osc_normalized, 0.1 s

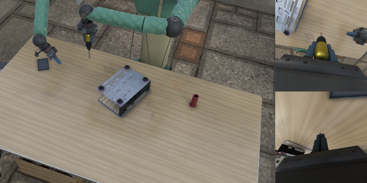R 716 -512 74, -11 49 -86, -74 -62 -26, 2. L 691 -286 330, 0 0 -100, 0 -100 0, 37. Base. Camera 1972 363 1554, -62 -15 -77, -31 95 7

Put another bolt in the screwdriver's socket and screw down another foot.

[-0.005, 0.056, 0.015, 0.077, -0.072, 0.135, 0.91, 0.000, 0.000, 0.000, 0.000, 0.000, 0.000, 0.97, 0.000, 0.000, 0.000]
